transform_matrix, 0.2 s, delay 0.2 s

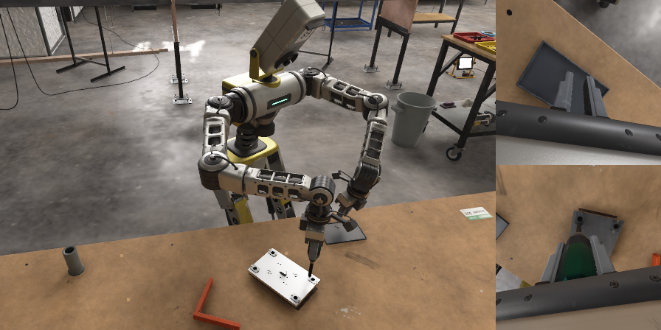R 536 -264 153, 3 2 -100, 53 -85 0, 35. L 439 17 59, -25 0 -97, 10 99 -2, 17. Base. Camera 944 -883 925, -62 55 -57, 65 76 2
right matrix: 0.849 0.527 0.028 0.536 0.527 -0.850 0.017 -0.264 0.033 0.000 -0.999 0.153; gripper: 0.035
left matrix: -0.963 0.100 -0.249 0.439 0.102 0.995 0.003 0.017 0.248 -0.022 -0.968 0.059; gripper: 0.017
base: 0.000 0.000 0.000

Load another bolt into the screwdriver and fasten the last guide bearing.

right matrix: 0.849 0.527 0.028 0.536 0.527 -0.850 0.017 -0.264 0.033 0.001 -0.999 0.152; gripper: 0.025
left matrix: -0.948 -0.071 -0.309 0.433 -0.067 0.997 -0.025 -0.001 0.310 -0.003 -0.951 0.055; gripper: 0.011
